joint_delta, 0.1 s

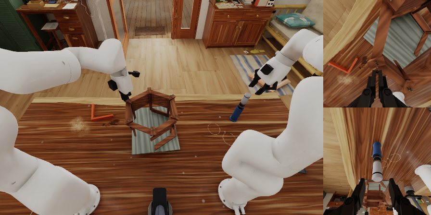R joints -35 6 5 104 15 84 47, 480 -501 263, -6 34 -94, -99 -17 0, 50. L joints 28 -4 -6 121 0 64 -21, 474 162 234, 0 0 -100, -69 -72 0, 5. Camera -83 -3 804, 64 -2 -77, -4 -100 0

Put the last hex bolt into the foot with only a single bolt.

R500499500502500499500500 L501501501502499498502495
